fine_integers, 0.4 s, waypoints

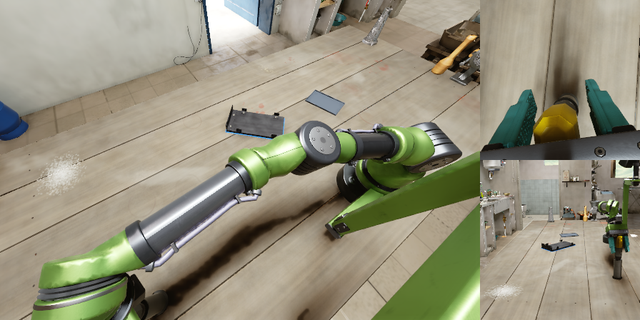R 74 688 148, -13 46 -88, 97 26 0, 60. Camera 37 463 531, 43 -28 -85, -55 -84 0
7413,68770,14807,-16521,-21487,-4180,5969

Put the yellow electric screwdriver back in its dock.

8156,66245,24789,-15815,-20561,-5114,5969
